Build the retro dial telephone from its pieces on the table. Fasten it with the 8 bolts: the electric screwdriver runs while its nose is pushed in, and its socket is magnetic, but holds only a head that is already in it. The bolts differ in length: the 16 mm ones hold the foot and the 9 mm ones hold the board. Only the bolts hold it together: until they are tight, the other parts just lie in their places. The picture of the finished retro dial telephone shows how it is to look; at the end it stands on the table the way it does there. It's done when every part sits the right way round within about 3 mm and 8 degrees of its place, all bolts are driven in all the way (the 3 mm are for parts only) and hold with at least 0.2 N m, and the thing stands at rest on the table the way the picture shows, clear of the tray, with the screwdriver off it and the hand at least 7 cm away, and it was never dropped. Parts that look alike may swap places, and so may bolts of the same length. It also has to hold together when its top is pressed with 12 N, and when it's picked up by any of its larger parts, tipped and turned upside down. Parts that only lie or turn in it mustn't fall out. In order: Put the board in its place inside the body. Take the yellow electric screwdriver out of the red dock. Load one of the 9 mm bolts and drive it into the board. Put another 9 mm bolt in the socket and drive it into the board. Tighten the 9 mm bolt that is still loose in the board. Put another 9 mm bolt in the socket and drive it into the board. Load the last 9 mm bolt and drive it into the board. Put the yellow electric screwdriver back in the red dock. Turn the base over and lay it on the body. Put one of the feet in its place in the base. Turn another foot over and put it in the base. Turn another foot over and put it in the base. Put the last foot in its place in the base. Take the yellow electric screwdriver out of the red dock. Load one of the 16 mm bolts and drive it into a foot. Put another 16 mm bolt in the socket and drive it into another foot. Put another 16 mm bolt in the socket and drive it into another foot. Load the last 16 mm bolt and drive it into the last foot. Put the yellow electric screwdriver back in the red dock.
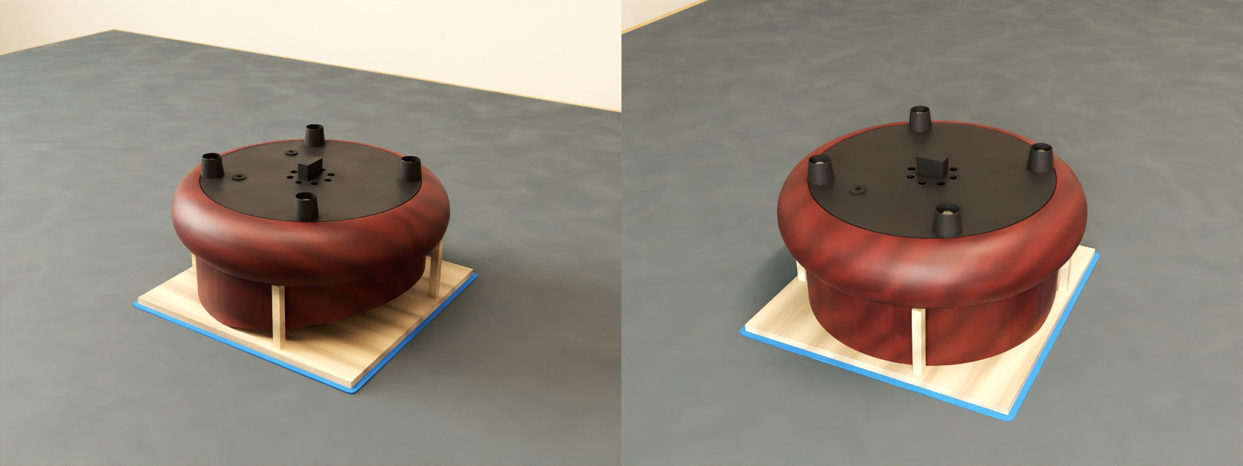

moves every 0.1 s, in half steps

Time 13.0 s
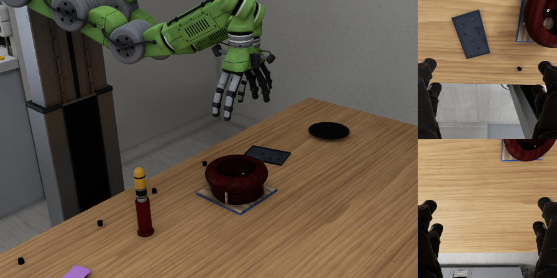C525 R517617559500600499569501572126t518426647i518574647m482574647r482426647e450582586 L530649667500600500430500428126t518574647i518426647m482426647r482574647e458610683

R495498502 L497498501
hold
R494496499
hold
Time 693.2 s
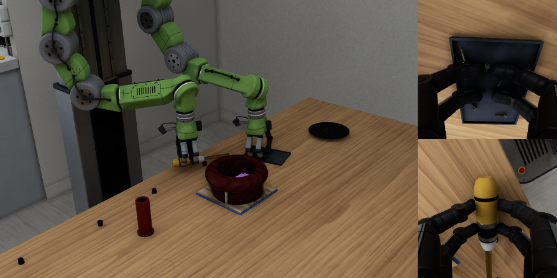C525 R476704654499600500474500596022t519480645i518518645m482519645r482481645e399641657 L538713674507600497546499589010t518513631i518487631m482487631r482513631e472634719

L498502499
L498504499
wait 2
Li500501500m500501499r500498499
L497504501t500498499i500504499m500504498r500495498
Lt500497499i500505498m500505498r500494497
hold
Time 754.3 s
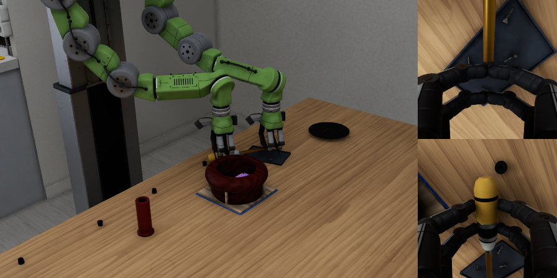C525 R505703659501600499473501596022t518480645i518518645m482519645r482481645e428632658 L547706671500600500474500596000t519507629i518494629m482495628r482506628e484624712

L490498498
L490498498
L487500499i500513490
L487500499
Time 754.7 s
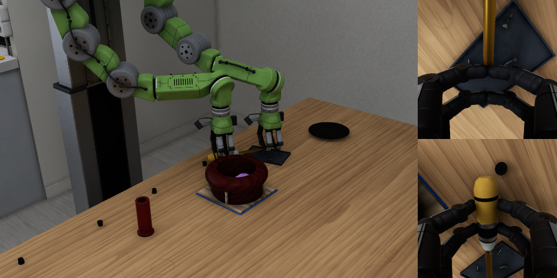C525 R505703659500600499473501596022t518480645i518518645m482519645r482481645e428632658 L546706671500600500474500596000t519507629i518494630m482495628r482506628e483624712

L490500498
L490500498
hold
hold
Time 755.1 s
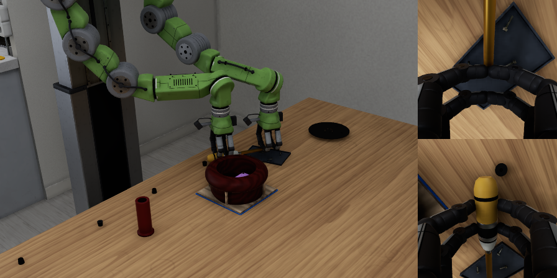C525 R505703659500600499473501596022t518480645i518518645m482519645r482481645e428632658 L545706670500600500474500596000t519507630i518494630m482495628r482506628e482624712

hold
Lt500496499i500509493m500507497r500493497
L496500500t500499499i500503498m500502499r500498499
L499500502t500501500i500499500m500499500r500501500
R502494501 Lt500502500i500498500
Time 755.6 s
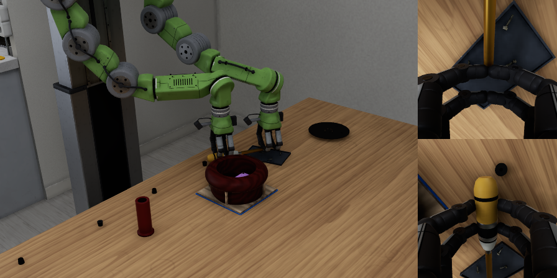C525 R505703659500600499473501596022t518480645i518518645m482519645r482481645e428632658 L546706671500600500474500596000t519508630i518494630m482494629r482507629e483624712

R498496499 Lm500499499
R492496499
R486496498
R480496496
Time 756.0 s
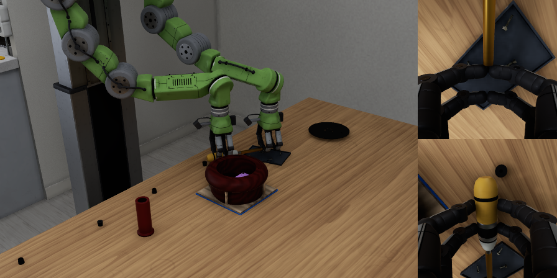C525 R504703659501600499473501596022t518480645i518518645m482519645r482481645e426632658 L546706671500600500474500596001t519509630i518492630m482493628r482507628e483624712

R478498495
R483496494 Li500499500m500499500r500501500
R485498495 Lm500498501r500502501
R488498497 Lt500501501i500498501m500498502r500502502
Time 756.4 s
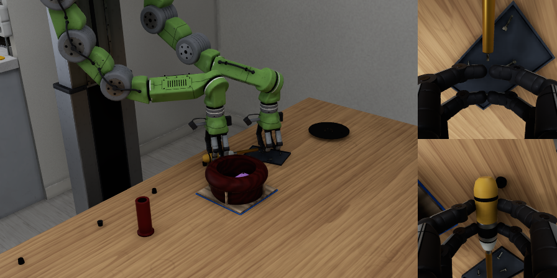C525 R501702658501600499473501596022t518480645i518518645m482519645r482481645e423634658 L546706671500600500474500596002t519509630i518491630m482492628r482508628e483624712

R489500500 Lr500502502
hold
hold
hold
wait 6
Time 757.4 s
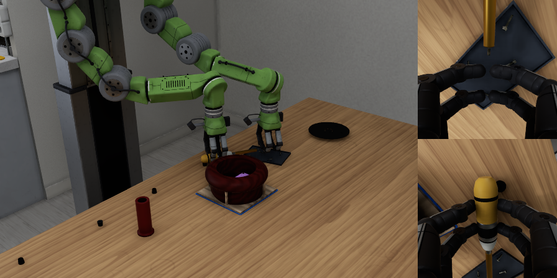C525 R499703658501600499473501596022t518480645i518518645m482519645r482481645e422634658 L546706671500600500474500596004t519510631i518490631m482490630r482510630e483624712

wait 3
Rm499460476
Ri499461478m499460476
Ri499461478m499460476r499541474
Ri499461478m499460476r499541474
Ri499461478m499460476r499541474
Ri499461478m499460476r499541474
Ri499461478m499460476r499541474
Ri499461478m499460476r499541474
Ri499461478m499460476r499541474
Ri499461478m499460476r499541474
Ri499461478m499460476r499541474
Ri499461478m499460476r499541474
Ri499461478m499460476r499541474
Ri499461478m499460476r499541474
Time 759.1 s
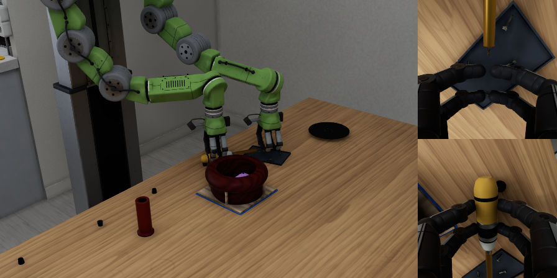C525 R499703658501600499473501596022t518480645i518518645m482519645r482481645e422634658 L546706671500600500474500596004t519510631i518490631m482490630r482510630e483624712

Ri499461478m499460476r499541474
Ri499461478m499460476r499541474
Ri499461478m499460476r499541474
Rt501527487i499461478m499460476r499541474
Ri499461478m499460476r499541474
Ri499461478m499460476r499541474
Ri499461478m499460476r499542474
Ri499461478m499460476r499542474
Ri499461478m499460476r499542474
Ri499461478m499460476r499542474
Ri499461478m499460476r499542474
Ri499461478m499460476r499542474
Ri499461478m499460476r499542474
Ri499461478m499460476r499542474
Ri499461478m499460476r499542474
Ri499461478m499460476r499542474
Ri499461478m499460476r499542474
Ri499461478m499460476r499542474
Ri499461478m499460476r499542474
Ri499461478m499460476r499542474
Rm499460476r499542474
Rm499460476r499542474
Rm499460476r499542474
Rm499460476r499542474
Rm499460476r499542474
Rm499460476r499542474
Rm499460476r499542474
Rm499460476
Rm499460476
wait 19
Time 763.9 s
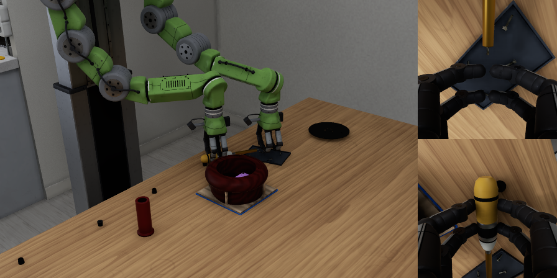C525 R499703658501600499473501596022t519480645i518519645m482519645r482481645e422634658 L546706671500600500474500596004t519510631i518490631m482490630r482510630e483624712

hold
hold
R490492498
R483486494498498499500 Lt500501500i500499500m500498500r500502500
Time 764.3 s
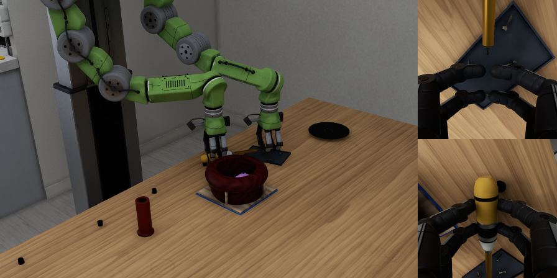C525 R499703658501600499473501596022t519480645i518519645m482519645r482481645e421634658 L546706671500600500474500596004t519510631i518490631m482490630r482510630e483624712

R480478491495494498500
R483472490491488496500 L497496501t500503500i500497500m500497500r500503500
R488466488485482493500 L500488504t500503500i500497500m500497500
R496462485481478494500 L505480509r500502500
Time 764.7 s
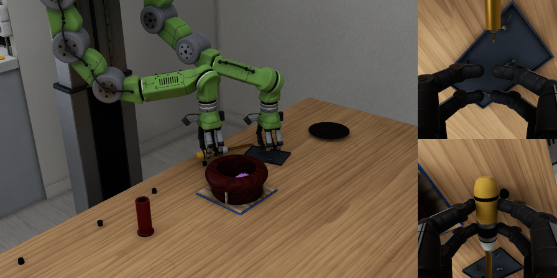C525 R496697655504600492465509593022t519480645i518519645m482519645r482481645e416636658 L546705671500600500474500596009t519512631i518488631m482488630r482512630e483624712

R504462486479476493500 L508480512
R511462485476474494500 L510486511
R512464483476474496500 L508492508
R512466483476476496500
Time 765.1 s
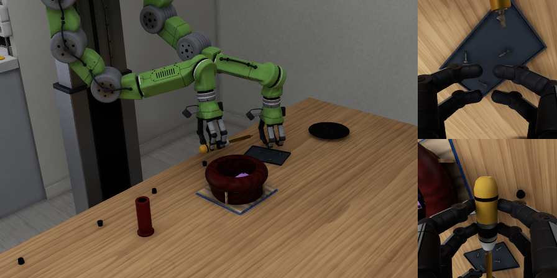C525 R498689652510597478450524583022t519480645i518519645m482519645r482481645e414636659 L548702673500600500474500596011t519513630i518487631m482486630r482513630e483623713

R512464483476476496500
R511464481475474498500
R509464480474474499500
R509466480472476499500
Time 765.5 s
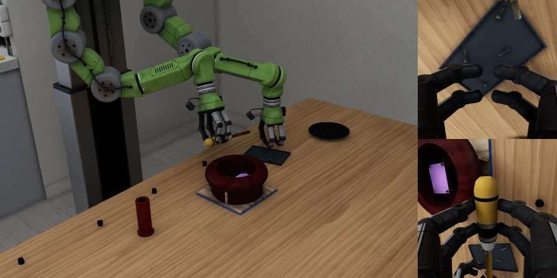C525 R501681646519590462434541563022t519480645i518519645m482519645r482481645e414636661 L548702673500600500474500596011t519513630i518487631m482486630r482513630e483623713

R512468479472478499500
R512470479473478501500
R513468480472478503500t499527486i500461477
R513468480471478502500
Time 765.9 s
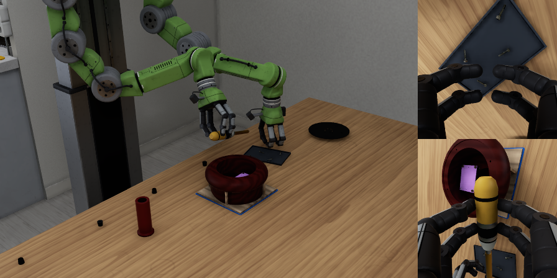C525 R505674641525581447424551541022t519480645i518518645m482519645r482481645e414636662 L548702673500600500474500596011t519513630i518487631m482486630r482513630e483623713

R513466480471480502500
R513466480472482505500r500541474
R514468478472482505500
R515470476471482507500
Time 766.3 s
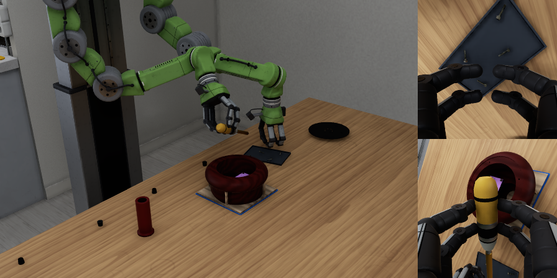C525 R509667636531569435418554518022t518480645i518518645m482519645r482481645e414636662 L548702673500600500474500596011t519513630i518487631m482486630r482513630e483623713

R514470478471482507500
R512470477469482506500
R512470477468484508500
R512470477467486509500
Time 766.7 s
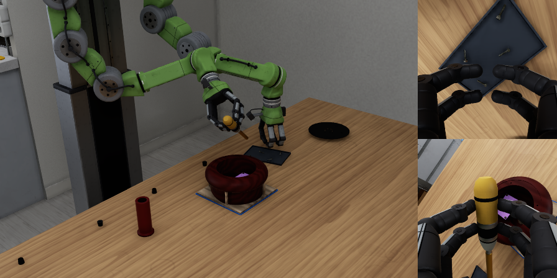C525 R512660630536555424413550495022t518480645i518518645m482519645r482481645e415636663 L548702673500600500474500596011t519513630i518487631m482486630r482513630e483623713

R514470478469486510500
R514470478469488510500
R515470476467488509500
R515472476467490509500
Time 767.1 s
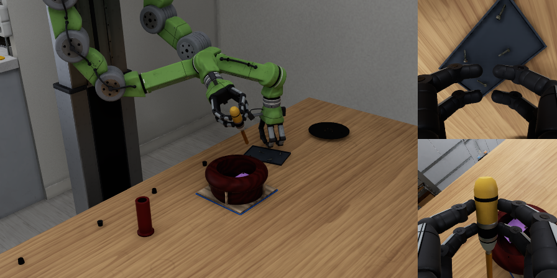C525 R517654625540539417411538475022t518480645i518518645m482519645r482481645e416636663 L548702673500600500474500596011t519513630i518487631m482486630r482513630e483623713

R515474476469490510500
R515474476468492512500
R514474473466494511500
R516476474466494511500
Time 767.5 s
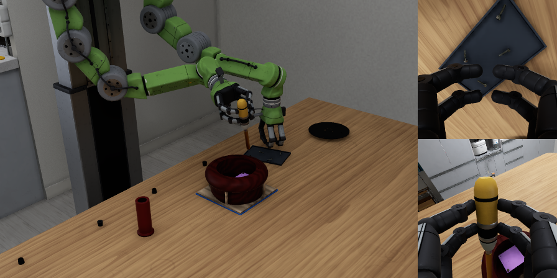C525 R521648619542521412410522463022t518480645i518518645m482519645r482481645e418636662 L548702673500600500474500596011t519513630i518487631m482486630r482513630e483623713

R517480472468494512500
R517490472470496513500
R514504478474498508500
R510518483482498507500
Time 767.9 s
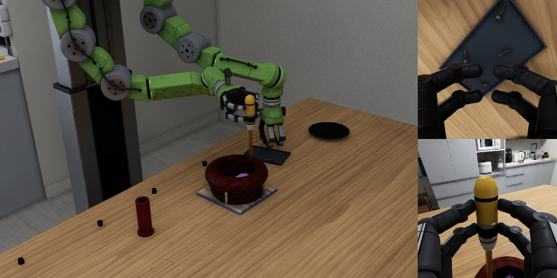C525 R525645613543505410410504458022t518480645i518518645m482519645r482481645e422635661 L548702673500600500474500596011t519513630i518487631m482486630r482513630e483623713

R505534489489498504500
R501544494495500502500
R497544497
R496538498
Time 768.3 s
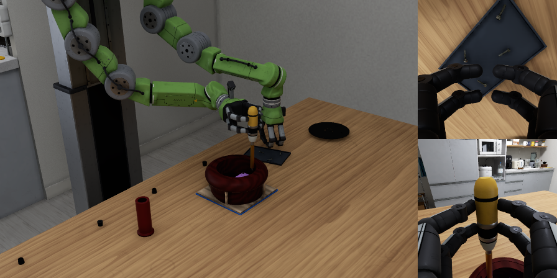C525 R526654611543501410410499457022t518480645i518518645m482519645r482481645e425634661 L548702673500600500474500596011t519513630i518487631m482486630r482513630e483623713

R496528500t501527487
R495516502
R495506502500498500500
R497498501
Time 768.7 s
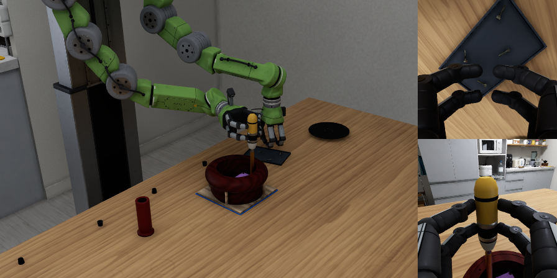C525 R526659612543501410410499457022t519480645i518518645m482519645r482481645e426634661 L548702673500600500474500596011t519513630i518487631m482486630r482513630e483623713

hold
hold
hold
hold
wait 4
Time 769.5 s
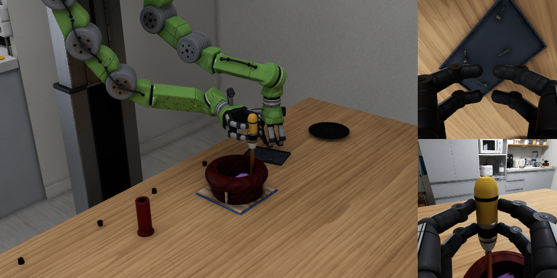C525 R526659612544501410410499456022t519480645i518518645m482519645r482481645e426634661 L548702673500600500474500596011t519513630i518487631m482486630r482513630e483623713

hold
hold
hold
hold
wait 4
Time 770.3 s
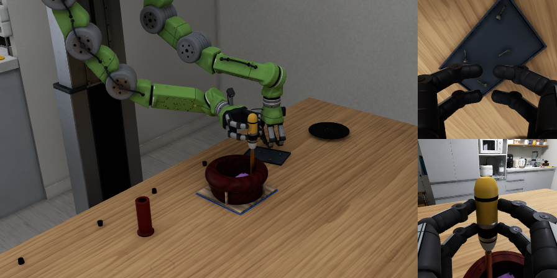C525 R526659612544501410410499456022t519480645i518518645m482519645r482481645e426634661 L548702673500600500474500596011t519513630i518487631m482486630r482513630e483623713

hold
hold
hold
hold
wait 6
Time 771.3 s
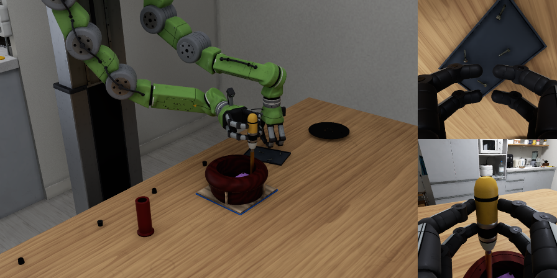C525 R526659612544501410410499456022t519480645i518518645m482519645r482481645e426634661 L548702673500600500474500596011t519513630i518487631m482486630r482513630e483623713

hold
hold
hold
hold
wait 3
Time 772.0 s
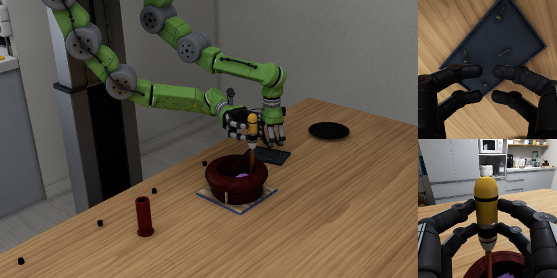C525 R526659612544501410410499456022t519480645i518518645m482519645r482481645e426634661 L548702673500600500474500596011t519513630i518487631m482486630r482513630e483623713

hold
hold
Rr500541475
hold
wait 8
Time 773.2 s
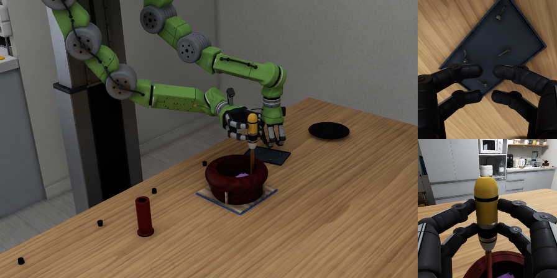C525 R526659612544501410410499456022t519480645i518518645m482519645r482481645e426634661 L548702673500600500474500596011t519513630i518487631m482486630r482513630e483623713

hold
hold
hold
hold
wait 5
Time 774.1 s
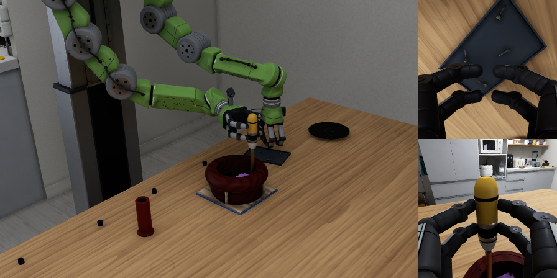C525 R526659612544501410410499456022t519480645i518518645m482519645r482481645e426634661 L548702673500600500474500596011t519513630i518487631m482486630r482513630e483623713

hold
hold
hold
hold
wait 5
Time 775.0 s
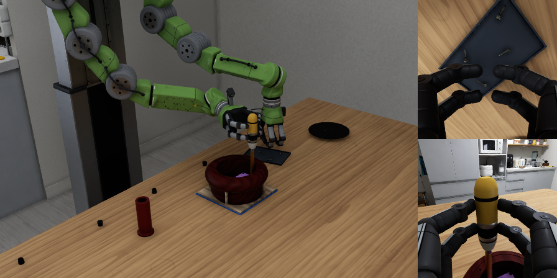C525 R526659612544501410410499456022t519480645i518518645m482519645r482481645e426634661 L548702673500600500474500596011t519513630i518487631m482486630r482513630e483623713

hold
hold
hold
hold
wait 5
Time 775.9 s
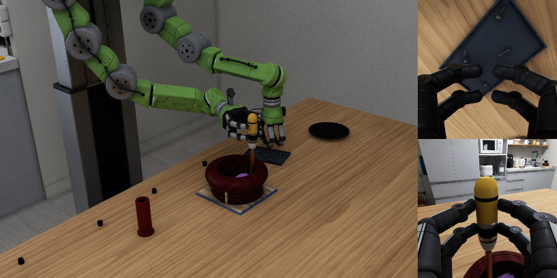C525 R526659612544501410410499456022t519480645i518518645m482519645r482481645e426634661 L548702673500600500474500596011t519513630i518487631m482486630r482513630e483623713

hold
hold
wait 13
Rt499527487
R499500502
